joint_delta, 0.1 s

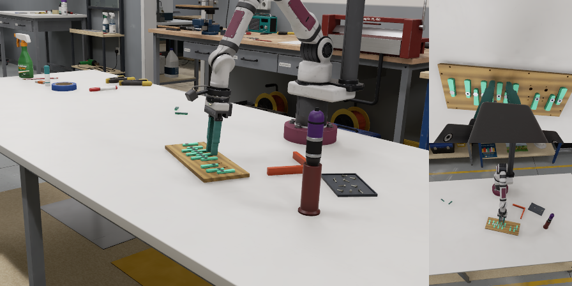R joints 3 40 109 -11 30 -167, 404 -25 790, 8 -3 -100, 33 94 -1, 24. Camera 1346 1030 1213, -64 -71 -27, -75 66 2

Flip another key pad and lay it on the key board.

R514467514491526523500
